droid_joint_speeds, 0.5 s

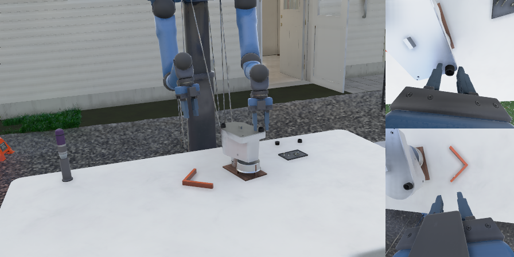R joints 2 14 108 4 -112 -18, 529 -220 1027, 16 5 -99, 30 -96 0, 36. L joints -17 35 63 0 -88 0, 649 45 967, 17 -5 -98, 29 96 1, 36. Torso joints 793. Base. Camera 2085 -599 1480, -92 23 -31, 26 96 -6

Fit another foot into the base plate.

[0.00, 0.00, 0.00, 0.00, 0.00, 0.00, 0.61, 0.00, 0.00, 0.15, 0.00, -0.15, 0.01, 0.55, 0.000, 0.000, 0.000, 0.000]
